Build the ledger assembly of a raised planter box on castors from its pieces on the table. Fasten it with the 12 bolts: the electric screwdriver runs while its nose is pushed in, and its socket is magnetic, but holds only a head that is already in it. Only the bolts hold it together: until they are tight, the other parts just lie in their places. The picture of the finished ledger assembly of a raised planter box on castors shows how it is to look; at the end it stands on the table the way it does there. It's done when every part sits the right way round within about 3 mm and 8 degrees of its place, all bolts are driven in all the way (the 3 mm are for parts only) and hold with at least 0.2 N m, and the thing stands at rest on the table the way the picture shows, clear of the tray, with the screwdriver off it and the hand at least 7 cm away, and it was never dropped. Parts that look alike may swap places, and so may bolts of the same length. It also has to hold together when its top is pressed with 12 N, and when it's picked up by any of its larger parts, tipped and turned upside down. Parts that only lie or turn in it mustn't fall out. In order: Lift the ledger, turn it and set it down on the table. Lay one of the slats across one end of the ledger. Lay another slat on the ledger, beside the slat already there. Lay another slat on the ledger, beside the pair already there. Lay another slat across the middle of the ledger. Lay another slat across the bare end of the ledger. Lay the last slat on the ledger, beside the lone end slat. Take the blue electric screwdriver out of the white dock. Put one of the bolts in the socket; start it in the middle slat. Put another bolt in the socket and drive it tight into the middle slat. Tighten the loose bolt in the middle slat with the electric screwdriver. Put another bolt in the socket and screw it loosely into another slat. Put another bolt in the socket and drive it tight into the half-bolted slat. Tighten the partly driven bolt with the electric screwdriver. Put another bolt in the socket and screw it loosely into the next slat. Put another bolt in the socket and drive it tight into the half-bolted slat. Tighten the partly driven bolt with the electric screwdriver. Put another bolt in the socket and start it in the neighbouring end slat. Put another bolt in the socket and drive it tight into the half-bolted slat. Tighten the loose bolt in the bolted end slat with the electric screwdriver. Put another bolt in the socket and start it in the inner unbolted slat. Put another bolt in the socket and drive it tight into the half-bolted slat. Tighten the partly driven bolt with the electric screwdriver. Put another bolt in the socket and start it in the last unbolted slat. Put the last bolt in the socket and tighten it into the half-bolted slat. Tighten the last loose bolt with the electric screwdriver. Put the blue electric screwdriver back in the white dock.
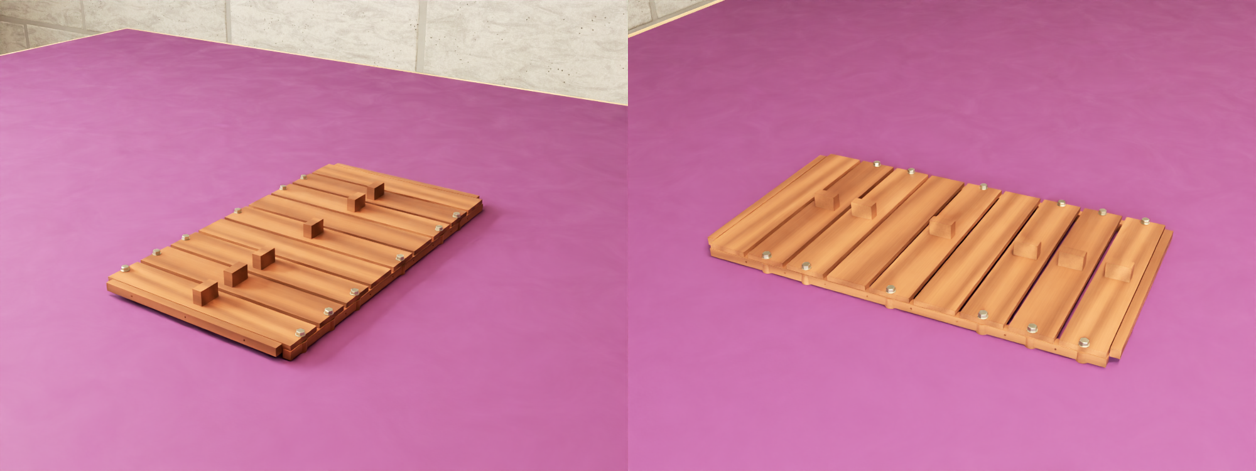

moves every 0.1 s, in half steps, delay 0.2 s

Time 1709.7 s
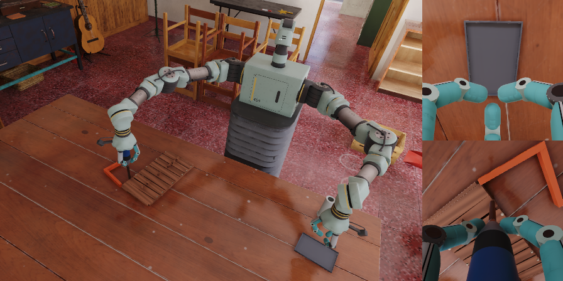C540 R428718469498600500521501598021t500482646i517509646m483508646e467650530 L623726390500600500492500400014t500515633i513492633m487492633e668654444

Rt498519490
Rt498519490
Rt498519490
Rt498519490
Rt498519490
Rt498519490
Rt498519490
Rt498519490
Rt498519490
Rt498519490
Rt498519490
Rt498519490
Rt498519490
Rt498519490
Rt498519490
Rt498519490
Rt498519490
Rt498519490
Rt498519490
Rt498519490
Rt498519490
Rt498519490
Rt498519490
Rt498519490
Rt498519490
Rt498519490
Rt498519490
Rt498519490
Rt498519490
Rt498519490
Rt498519490
Rt498519490
Rt498519490
Rt498519490
Rt498519490
Rt498519490
Rt498519490
Rt498519490
Rt498519490
Rt498519490
Rt498519490
Rt498519490
Rt498519490
Rt498519490
Rt498519490
Rt498519490
Rt498519490
Rt498519490
Rt498519490
Rt498519490
Rt498519490
Rt498519490
Rt498519490
Rt498519490
Rt498519490
Rt498519490
Rt498519490
Rt498519490
Rt498519490
Rt498519490
Rt498519490
Rt498519490
Rt498519490
Rt498519490
Rt498519490
Rt498519490
Rt498519490
Rt498519490
Rt498519490
Rt498519490
Rt498519490
Rt498519490
Rt498519490
Rt498519490
Rt498519490
Rt498519490
R505494505t498519490
